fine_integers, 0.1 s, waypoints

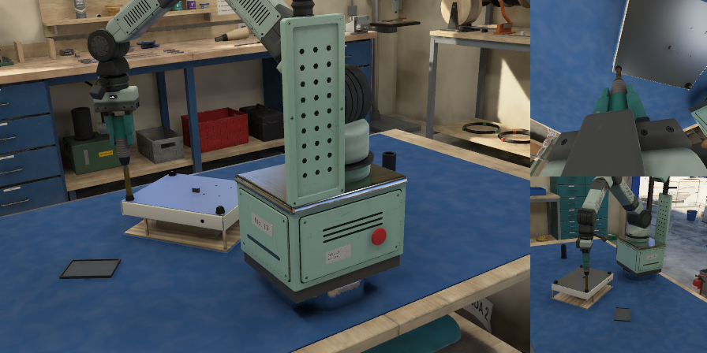R 474 234 245, 0 0 -100, -51 -86 0, 30. Camera -847 588 608, 82 -46 -34, -50 -86 -5
47418,23412,24525,30280,-8240,-6,2973

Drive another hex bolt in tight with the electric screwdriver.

47488,23376,24209,30379,-8306,-94,0
